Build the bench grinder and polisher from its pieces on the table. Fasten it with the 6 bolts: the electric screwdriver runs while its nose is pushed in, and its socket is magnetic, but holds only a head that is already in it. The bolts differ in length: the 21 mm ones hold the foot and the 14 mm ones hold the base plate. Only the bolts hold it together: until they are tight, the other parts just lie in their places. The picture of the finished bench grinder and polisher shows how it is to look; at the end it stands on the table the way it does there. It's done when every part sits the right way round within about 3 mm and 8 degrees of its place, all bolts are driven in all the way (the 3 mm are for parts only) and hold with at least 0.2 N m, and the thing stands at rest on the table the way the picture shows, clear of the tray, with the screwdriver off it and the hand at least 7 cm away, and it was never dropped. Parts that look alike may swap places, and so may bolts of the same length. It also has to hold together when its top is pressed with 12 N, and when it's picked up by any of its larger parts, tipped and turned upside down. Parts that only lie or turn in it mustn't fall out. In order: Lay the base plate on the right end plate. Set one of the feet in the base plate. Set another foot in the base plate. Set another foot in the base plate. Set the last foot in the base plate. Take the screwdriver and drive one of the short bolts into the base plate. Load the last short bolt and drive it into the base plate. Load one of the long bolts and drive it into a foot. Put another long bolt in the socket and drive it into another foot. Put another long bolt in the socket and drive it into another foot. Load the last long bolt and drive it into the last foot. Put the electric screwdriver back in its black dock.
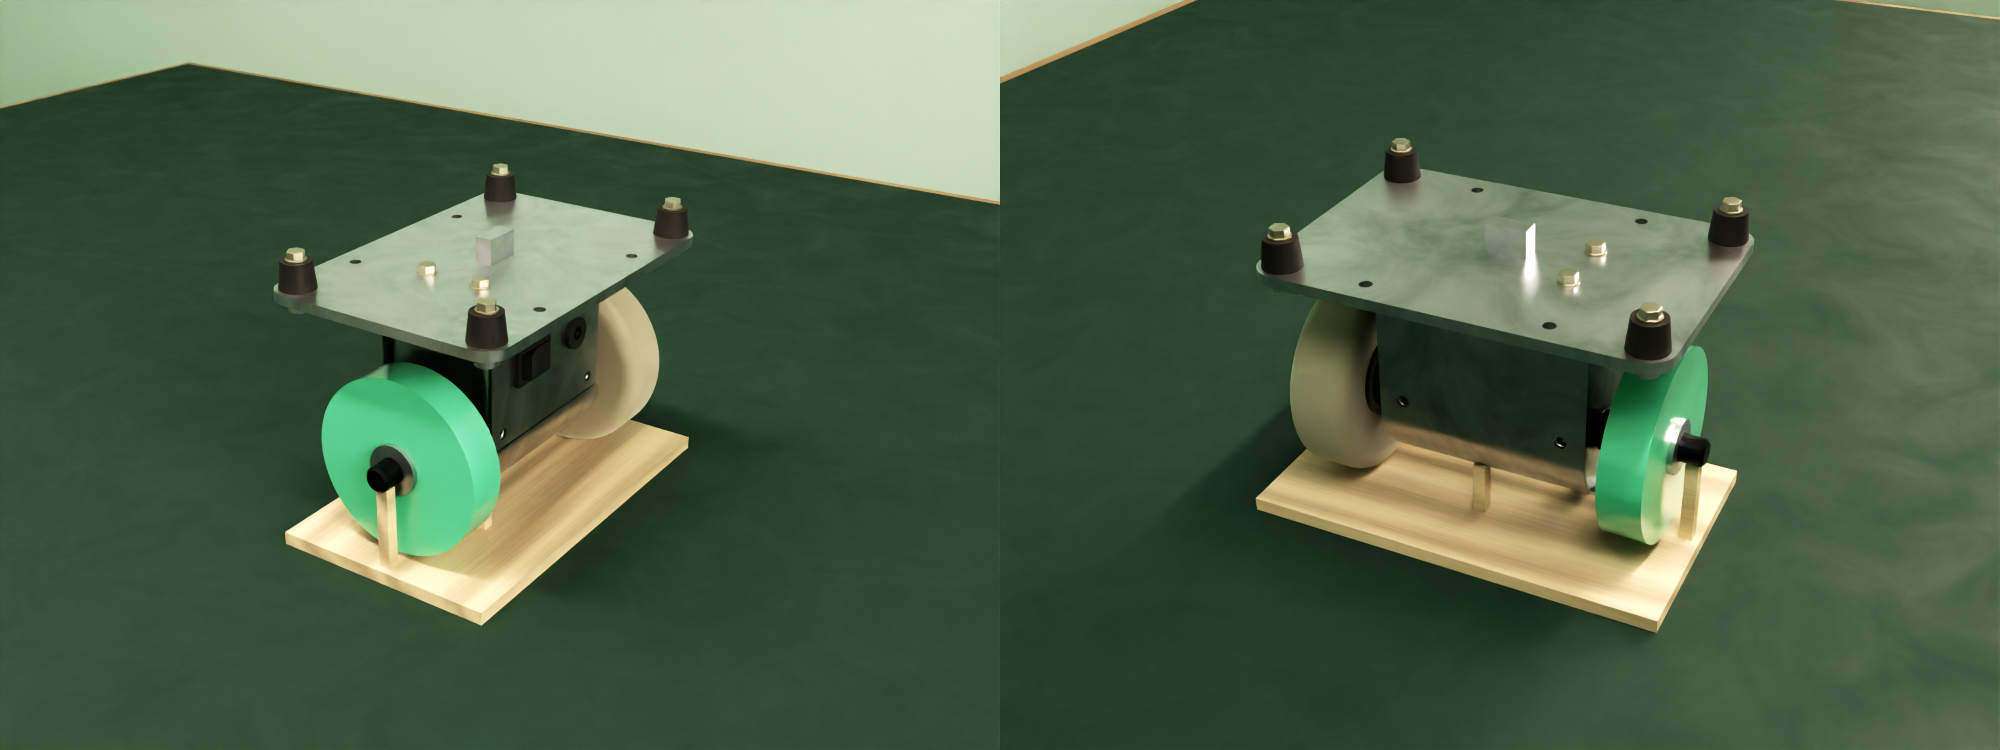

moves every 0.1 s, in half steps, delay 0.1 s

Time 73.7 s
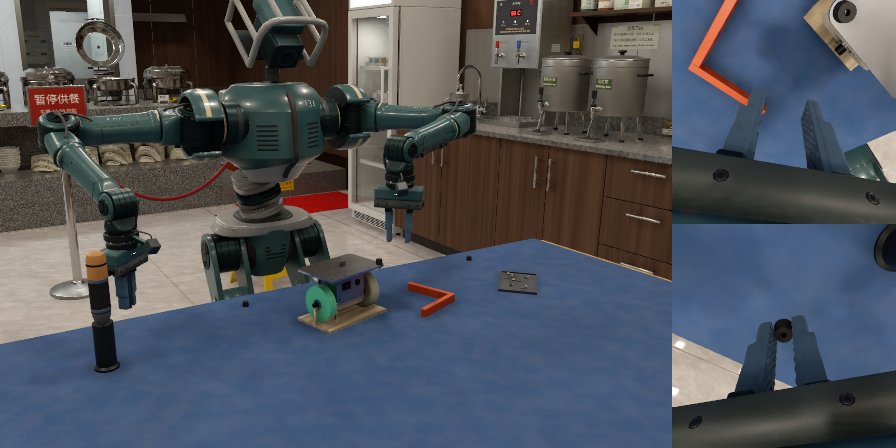C515 R393629567500600500473500404015e343545616 L539610617500600500404500527032e581544676

R592468525e522518462 L559516578
R595466522 L561514577
R595470525 L562522584e517506603
R595468525 L561520583
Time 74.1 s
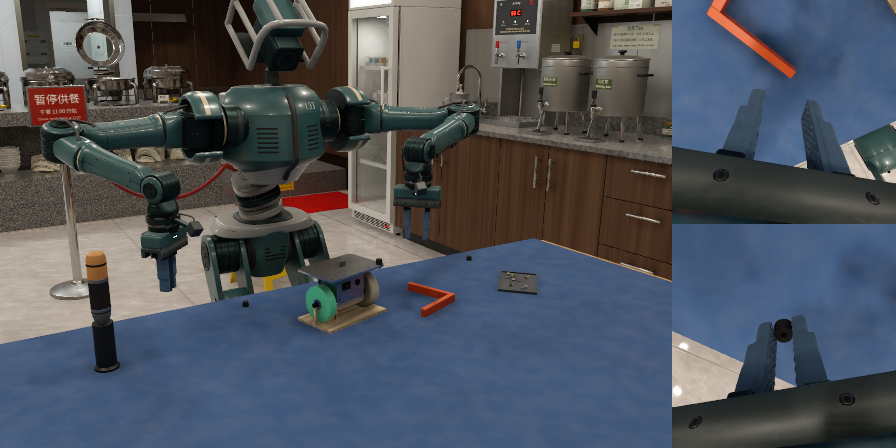C515 R413622572500600500473500404015e348549608 L551614635499600500404500527032e588546697

R593472526 L556522581
R595474528 L556524581
R596472527 L558522580
R598474525e579498438 L559520578
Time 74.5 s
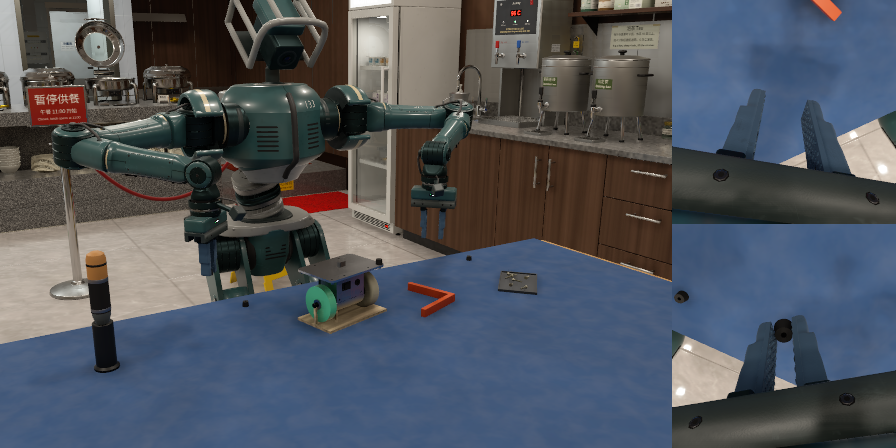C515 R434615578500600500474500404015e360550595 L564619654499600500404499527032e588547720

R596478527 L561520577
R596482527 L560524576
R599484527 L560528576
R599488527e601496460 L560532576e465506569
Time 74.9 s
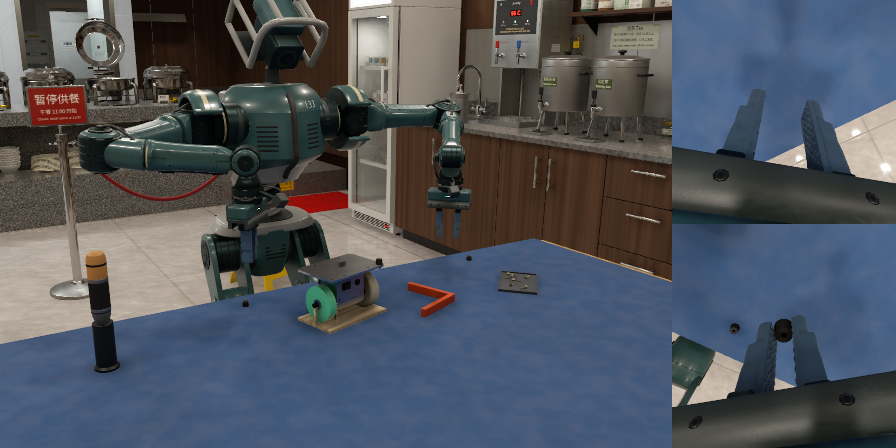C515 R456611585500600500473500404015e378550583 L577624671499600500404499527032e582548741

R595496528501500499497 L558532577
R582502523 L555532574
R566504516 L551536569
R548508511 L546538561e479500527
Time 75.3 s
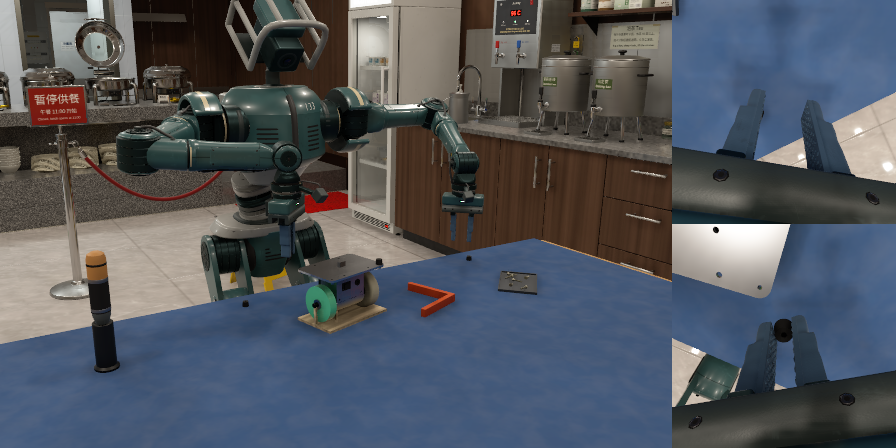C515 R475610590500600500473500404015e400550576 L589631687499600500404499527032e574548754

R531508507 L536534549
R517506504 L525528534
L516522521
L508514512
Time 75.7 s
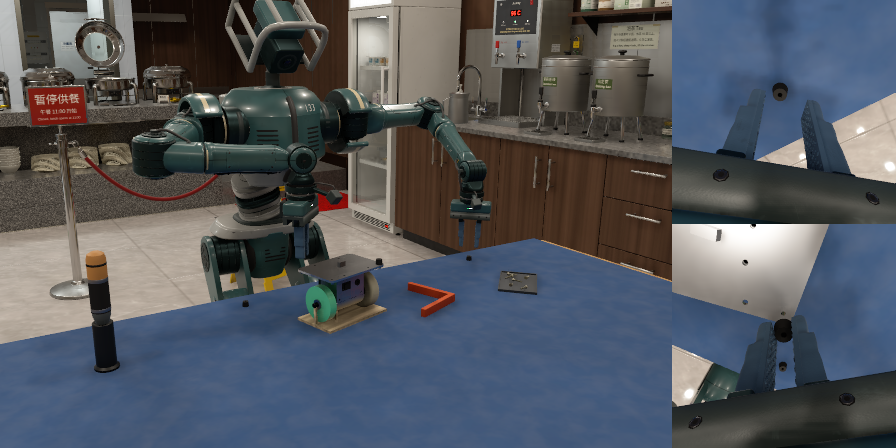C515 R481611592500600500473500404015e408552575 L596638697499600500404499527032e571548758

hold
hold
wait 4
R500504500
R500512500
